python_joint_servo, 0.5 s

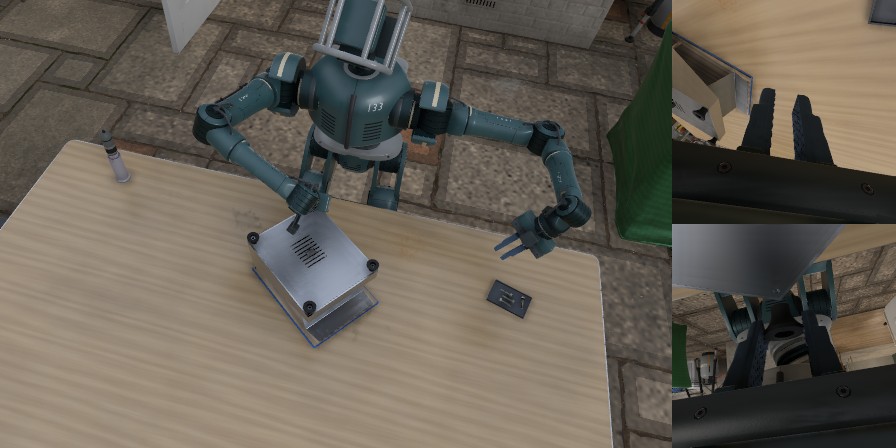R joints 106 20 -108 94 -39 93 67, 324 -52 184, -64 -1 -77, -1 -100 2, 32. L joints 108 94 -98 89 -57 92 -35, 377 474 208, 17 -55 -82, 58 73 -37, 17. Torso joints 315. Base. Camera 1210 154 1332, -58 -9 -81, -23 97 6
right.servo_j([1.850, 0.355, -1.887, 1.639, -0.674, 1.625, 1.167])
right.gripper.move(0.032)
left.servo_j([1.885, 1.637, -1.710, 1.546, -1.002, 1.600, -0.605])
left.gripper.move(0.017)
torso.move(0.315)
base.move(0.000, 0.000, 0.000)

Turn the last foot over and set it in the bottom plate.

right.servo_j([1.841, 0.355, -1.890, 1.639, -0.681, 1.617, 1.162])
right.gripper.move(0.000)
left.servo_j([1.736, 1.645, -1.746, 1.488, -1.393, 1.411, -0.444])
